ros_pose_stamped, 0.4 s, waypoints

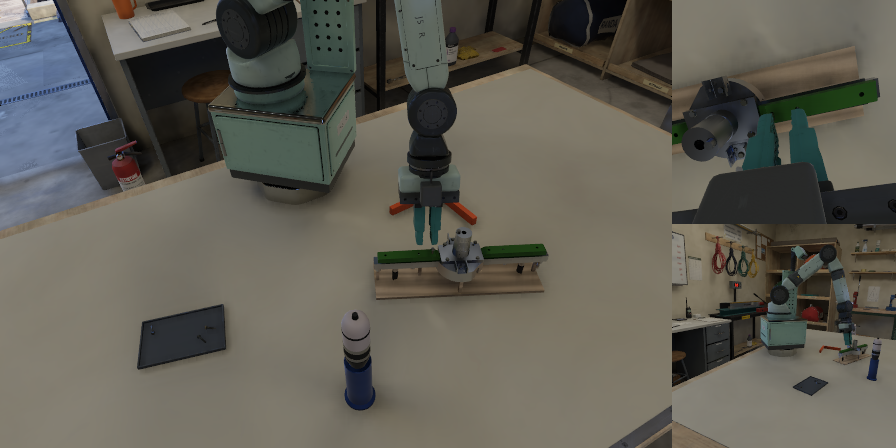R 225 354 109, 24 8 -97, 28 -96 -1, 14. Camera 798 422 670, -68 -28 -68, -32 94 -7
pose: {position: {x: 0.2255, y: 0.3543, z: 0.1091}, orientation: {x: -0.982, y: -0.139, z: -0.125, w: 0.023}}
gripper: {position: 0.0141}

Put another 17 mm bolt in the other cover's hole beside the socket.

pose: {position: {x: 0.2763, y: 0.3081, z: 0.1144}, orientation: {x: -1.000, y: -0.010, z: -0.013, w: 0.010}}
gripper: {position: 0.0080}
